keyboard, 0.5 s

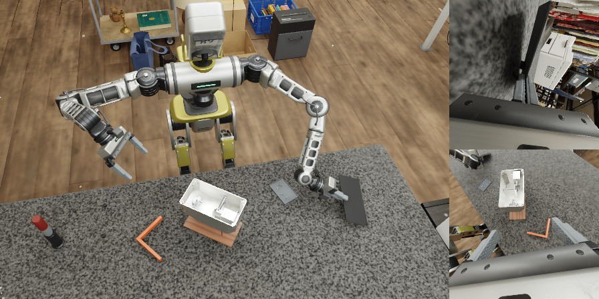R -272 949 662, 61 75 -25, -27 -10 -96, 110. L 535 1260 716, 88 40 -23, 39 -91 -10, 1. Base. Camera 1316, 2 79 61, 100 -3 0

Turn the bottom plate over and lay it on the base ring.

R> d32 f24 w2 i7 e7 j5 L> x1
